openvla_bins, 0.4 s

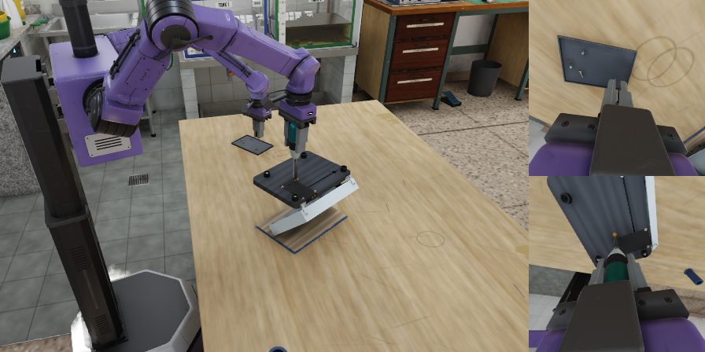R 82 -84 1117, -2 84 54, 58 45 -68, 35. L -22 -165 1642, 1 84 55, 75 35 -56, 7. Base. Camera 827, -1 -84 -55

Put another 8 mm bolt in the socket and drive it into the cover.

128 127 130 128 128 128 2 128 128 128 128 128 128 23 128 128 128
